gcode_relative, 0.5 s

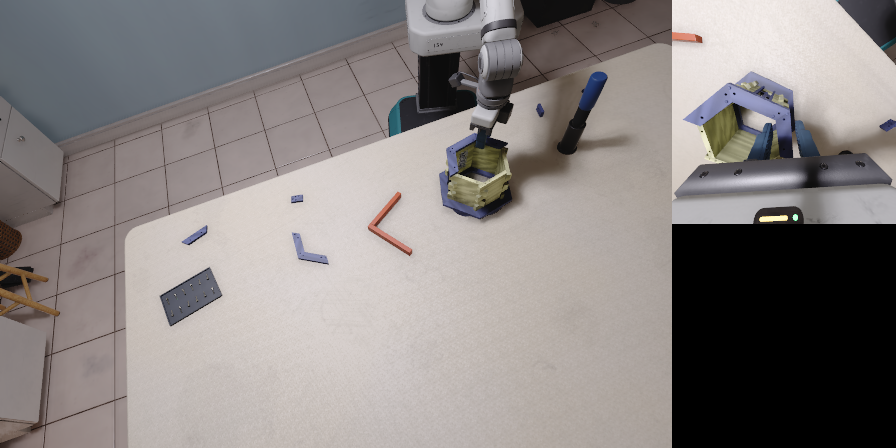R 640 18 137, 0 -1 -100, -87 50 0, 32. Base. Camera 1335 -187 937, -51 -16 -85, -3 98 -17

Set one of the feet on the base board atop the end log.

G91 G1 X0.1 Y0.5 Z11.9
